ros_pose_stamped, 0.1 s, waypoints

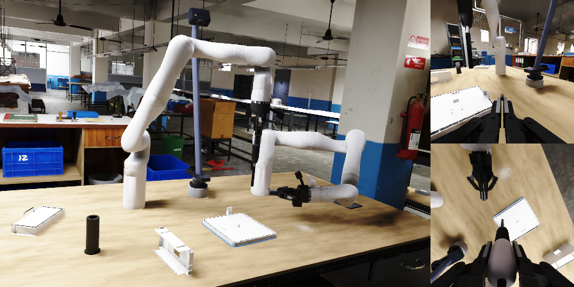R 357 61 345, 0 0 -100, 87 -50 0, 34. L 340 189 108, -50 -86 -5, -86 50 0, 3. Camera 1456 -725 551, -86 47 -18, 47 88 8
right_pose: {position: {x: 0.3575, y: 0.0605, z: 0.3449}, orientation: {x: -0.866, y: -0.501, z: 0.000, w: 0.001}}
right_gripper: {position: 0.0342}
left_pose: {position: {x: 0.3397, y: 0.1892, z: 0.1083}, orientation: {x: 0.362, y: -0.628, z: 0.343, w: 0.598}}
left_gripper: {position: 0.0026}

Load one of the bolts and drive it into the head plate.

right_pose: {position: {x: 0.3383, y: 0.1202, z: 0.3444}, orientation: {x: -0.865, y: -0.502, z: 0.000, w: 0.000}}
right_gripper: {position: 0.0000}
left_pose: {position: {x: 0.3401, y: 0.1882, z: 0.1075}, orientation: {x: 0.362, y: -0.628, z: 0.343, w: 0.597}}
left_gripper: {position: 0.0028}
